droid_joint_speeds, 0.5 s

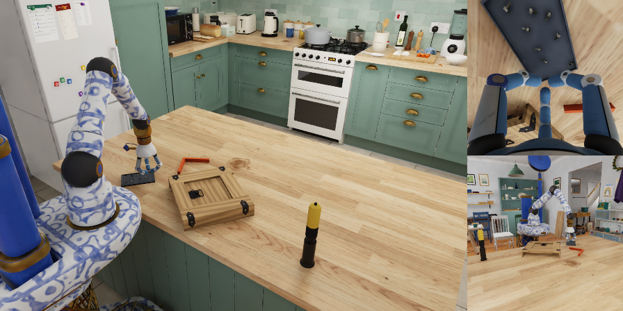R joints -34 44 -8 105 10 31 23, 465 213 40, 0 -1 -100, 100 -6 0, 14, tips 0 -15 133, 12 7 133, -13 8 133. Torso joints 534. Base. Camera -383 -873 868, 71 51 -49, 59 -81 0

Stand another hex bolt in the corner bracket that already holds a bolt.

[0.01, 0.02, 0.01, 0.00, 0.00, -0.01, -0.02, 0.91, 0.000, 0.000, 0.000, 0.000, 0.000, 0.000, 0.000, 0.000, 0.000, 0.000, 0.000, 0.000, 0.000]
